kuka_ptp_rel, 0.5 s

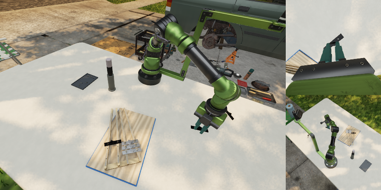R joints -25 46 41 78 -54 79 63, 326 388 98, 0 0 -100, 27 96 0, 17. Camera 721 275 562, -66 -29 -69, -47 88 8

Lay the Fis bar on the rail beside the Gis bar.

PTP_REL {A1 12.58, A2 -1.29, A3 -0.25, A4 2.30, A5 1.42, A6 -1.63, A7 -19.19}
GRIP(0.0)
